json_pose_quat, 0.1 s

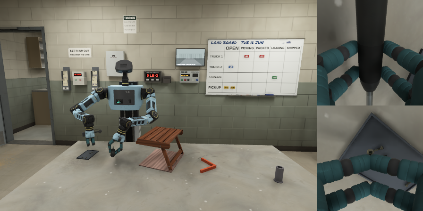R 486 -183 50, 0 0 -100, 87 50 0, 0, tips 19 -4 109, 19 5 108, -19 6 109, -19 -6 109. L 592 27 67, 21 -38 -90, 21 -88 42, 23, tips 19 20 131, 19 -19 130, -19 -19 130, -19 20 130. Base. Camera 1825 425 625, -98 -6 -18, -6 100 0
{"right": {"position": [0.486, -0.183, 0.050], "rotation": [0.000, -0.499, -0.866, 0.000], "gripper": 0.000, "thumb": [0.019, -0.004, 0.109], "index": [0.019, 0.005, 0.108], "middle": [-0.019, 0.006, 0.109], "ring": [-0.019, -0.006, 0.109]}, "left": {"position": [0.592, 0.027, 0.067], "rotation": [0.208, 0.967, 0.125, 0.084], "gripper": 0.023, "thumb": [0.019, 0.020, 0.131], "index": [0.019, -0.019, 0.130], "middle": [-0.019, -0.019, 0.130], "ring": [-0.019, 0.020, 0.130]}, "base": [0.000, 0.000, 0.000]}

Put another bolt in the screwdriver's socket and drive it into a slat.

{"right": {"position": [0.480, -0.183, 0.051], "rotation": [0.001, -0.585, -0.811, 0.000], "thumb": [0.019, -0.002, 0.107], "index": [0.019, 0.002, 0.106], "middle": [-0.019, 0.001, 0.106], "ring": [-0.019, -0.002, 0.106]}, "left": {"position": [0.598, -0.008, 0.072], "rotation": [0.292, 0.936, 0.165, 0.103], "gripper": 0.008, "thumb": [0.019, -0.003, 0.121], "index": [0.019, 0.016, 0.110], "middle": [-0.019, 0.017, 0.108], "ring": [-0.019, -0.018, 0.105]}}
